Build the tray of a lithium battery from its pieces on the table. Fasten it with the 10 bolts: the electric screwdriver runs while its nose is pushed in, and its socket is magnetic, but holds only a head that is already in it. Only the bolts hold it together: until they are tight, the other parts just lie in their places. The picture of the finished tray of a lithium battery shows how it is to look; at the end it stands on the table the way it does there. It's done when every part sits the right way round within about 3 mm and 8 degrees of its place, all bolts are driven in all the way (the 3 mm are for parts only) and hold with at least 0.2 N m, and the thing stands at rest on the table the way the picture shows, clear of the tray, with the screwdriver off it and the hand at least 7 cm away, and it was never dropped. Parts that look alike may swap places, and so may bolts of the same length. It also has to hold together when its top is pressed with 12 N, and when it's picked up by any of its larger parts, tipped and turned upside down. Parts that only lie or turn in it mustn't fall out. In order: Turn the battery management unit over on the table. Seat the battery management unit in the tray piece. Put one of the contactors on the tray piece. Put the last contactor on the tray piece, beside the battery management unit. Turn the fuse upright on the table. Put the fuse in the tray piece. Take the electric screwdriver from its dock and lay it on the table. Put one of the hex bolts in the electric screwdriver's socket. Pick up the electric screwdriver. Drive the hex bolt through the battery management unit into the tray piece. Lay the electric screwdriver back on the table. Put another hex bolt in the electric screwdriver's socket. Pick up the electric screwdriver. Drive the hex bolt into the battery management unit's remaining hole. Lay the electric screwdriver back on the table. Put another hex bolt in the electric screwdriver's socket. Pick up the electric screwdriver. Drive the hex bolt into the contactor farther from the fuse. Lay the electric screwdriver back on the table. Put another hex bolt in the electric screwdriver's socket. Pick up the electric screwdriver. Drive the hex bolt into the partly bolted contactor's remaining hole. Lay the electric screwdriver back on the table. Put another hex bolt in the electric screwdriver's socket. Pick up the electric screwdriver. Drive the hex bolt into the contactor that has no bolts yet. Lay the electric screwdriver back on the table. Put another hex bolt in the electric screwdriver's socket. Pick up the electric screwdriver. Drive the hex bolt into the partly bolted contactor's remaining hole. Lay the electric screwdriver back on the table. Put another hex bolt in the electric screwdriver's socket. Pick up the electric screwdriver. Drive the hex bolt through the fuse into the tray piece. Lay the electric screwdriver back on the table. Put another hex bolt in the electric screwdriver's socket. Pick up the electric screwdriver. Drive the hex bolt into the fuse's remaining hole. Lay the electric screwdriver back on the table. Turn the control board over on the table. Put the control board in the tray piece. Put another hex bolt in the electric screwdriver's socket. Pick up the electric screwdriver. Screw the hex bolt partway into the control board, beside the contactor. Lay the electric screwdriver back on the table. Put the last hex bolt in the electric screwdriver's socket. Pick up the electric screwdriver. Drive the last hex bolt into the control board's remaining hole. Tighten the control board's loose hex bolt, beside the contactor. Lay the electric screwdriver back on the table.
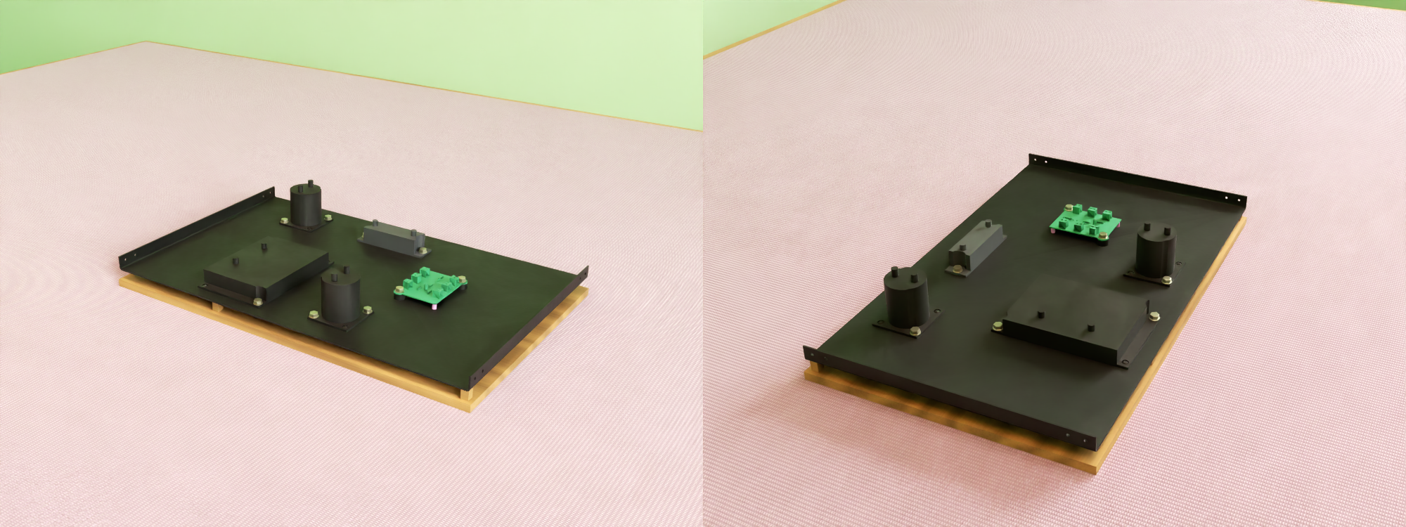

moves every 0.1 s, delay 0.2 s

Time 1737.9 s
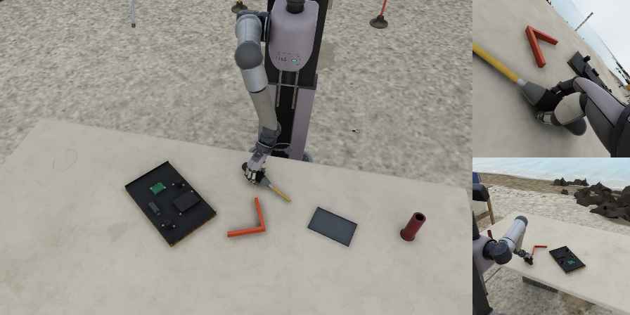C549 R519779463507600493427500431029t512516605i518561606m503553604r489555602e510666495

Rt500502500m501507502
Rt500506500i500503500m501509501r500504500
Rt499508500m500508501
Rt499505500i500505500m500512501r500505500
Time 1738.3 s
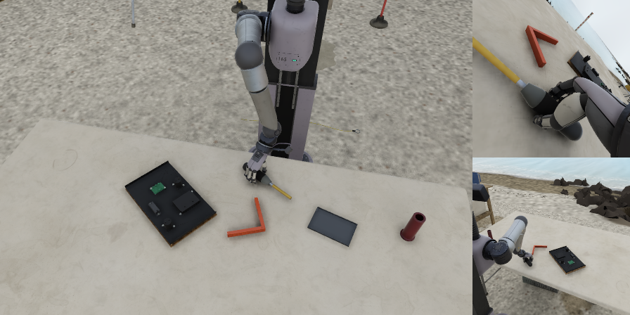C549 R519779463506600493427500431035t513511605i518559605m504558604r489559602e510666495

Rt499504500
Rt499500500i500505500m500512501r500506500
Rt500499500i500504500m499510501
Rt500498500m499508502
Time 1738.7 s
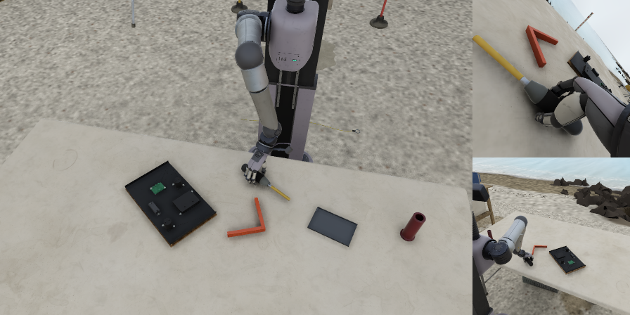C549 R519779463506600492427500431038t512515605i518564605m504567604r489564602e510666495

Rt500498500
Rt500498500m499504502
hold
Rm499503502
Rm500502502
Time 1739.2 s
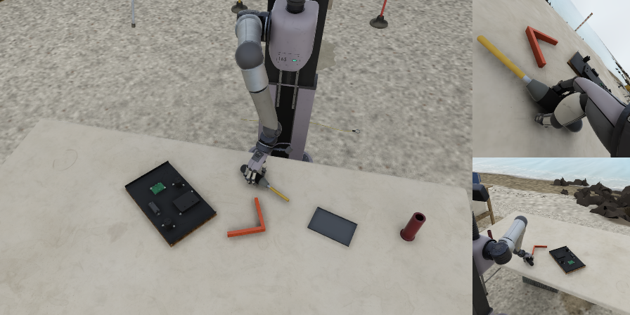C549 R519778463506599492427499431043t512512605i518567605m503569606r489567602e510666495

hold
Rm500502501
Rm500501501
R501502501t500495500i500505500m499506501r500505500
R501498501m499507500
R501493501501499500500t500495500m499508500
R501484500502499502500t500494500i500505500m500510500r500505500
R501475501504498504500m500503499
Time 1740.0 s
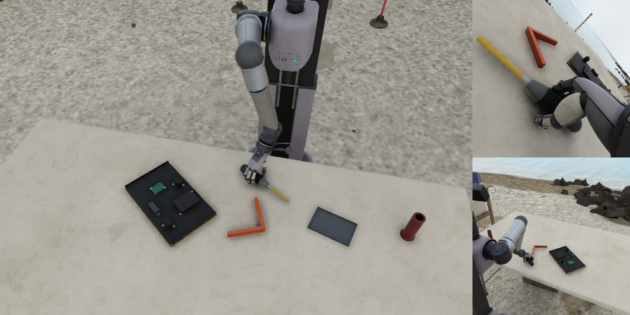C549 R519778463506600492427499431049t512509605i518570605m503571606r489571602e510666495

R501468501506497506500m501499499
R501466501506497506500
R500476501i500501500
R500487501502499502500
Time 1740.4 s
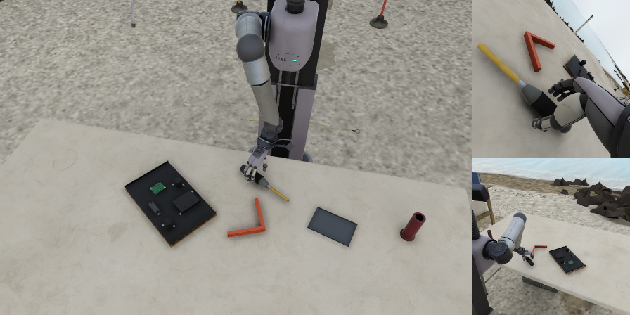C549 R519770463501600497429499429060t512504605i518575605m503577605r489575602e513656498

hold
hold
hold
hold
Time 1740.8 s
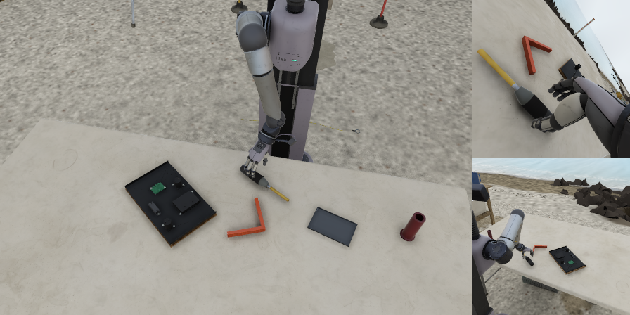C549 R519765464499600500430499428060t512503605i518576605m504576605r489576602e513653499

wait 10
R501493500
R502477500
R502461499
R502451500
R501449500
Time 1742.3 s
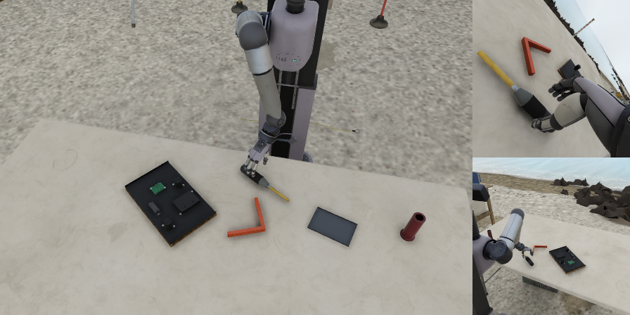C549 R519762463499600500430499428060t512503605i518576605m504576605r489576602e513651500

R500449500
R500450500
R500451500
R500451500
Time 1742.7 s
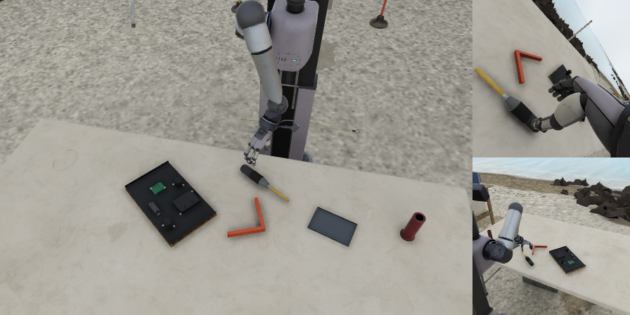C549 R519743463499600500430499428060t512503605i518576605m504576605r489576602e510634510

R500450501
R500455501
R501470501
hold
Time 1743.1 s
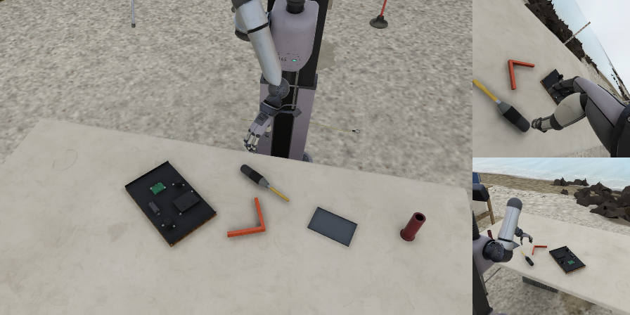C549 R519726463499600500430499428060t512503605i518576605m504576605r489576602e505625520

hold
hold
hold
hold
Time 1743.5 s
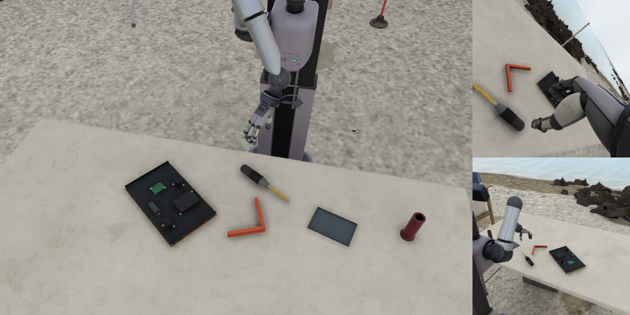C549 R519721463499600500430500428060t512503605i518576605m504576605r489576602e504623522

hold
hold
hold
hold
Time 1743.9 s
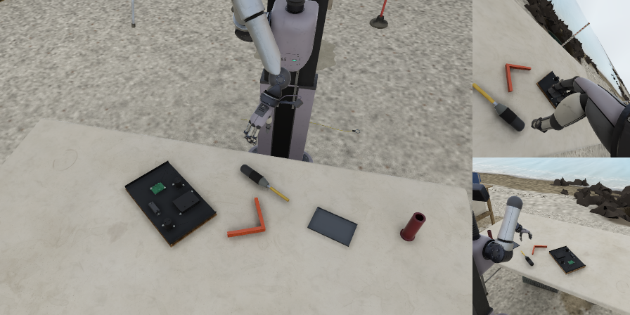C549 R519721463499600500430500428060t512503605i518576605m504576605r489576602e504623522

hold
hold
hold
hold
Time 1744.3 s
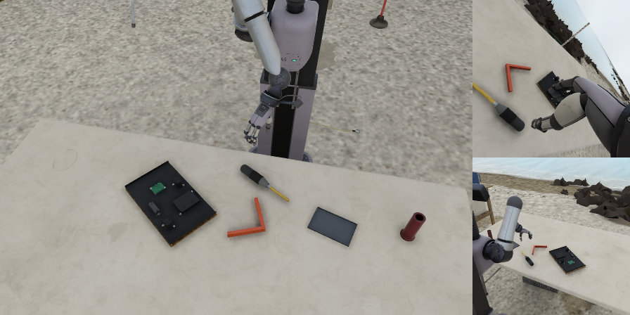C549 R519721463499600500430500428060t512503605i518576605m504576605r489576602e504623522

done
